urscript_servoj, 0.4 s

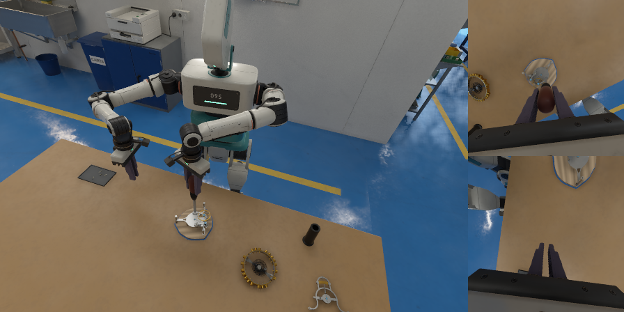R joints 71 57 -63 107 -97 104 -38, 440 -290 153, 0 0 -100, 100 -9 0, 12. L joints 109 4 -106 71 -67 83 32, 499 -16 205, 0 0 -100, -52 -85 0, 35. Torso joints 330. Base. Camera 1089 166 954, -73 -5 -68, -13 99 7
servoj([1.2410, 0.9918, -1.0983, 1.8746, -1.6876, 1.8086, -0.6580]) # right
rq_move(231) # right
servoj([1.9082, 0.0626, -1.8558, 1.2321, -1.1666, 1.4497, 0.5503]) # left
rq_move(185) # left
set_torso([0.330])
set_base([0.000, 0.000, 0.0000])

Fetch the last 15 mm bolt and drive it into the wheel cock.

servoj([1.9035, 0.0617, -1.8583, 1.2319, -1.1698, 1.4458, 0.5502]) # left
rq_move(205) # left
set_base([0.000, 0.000, 0.0001])
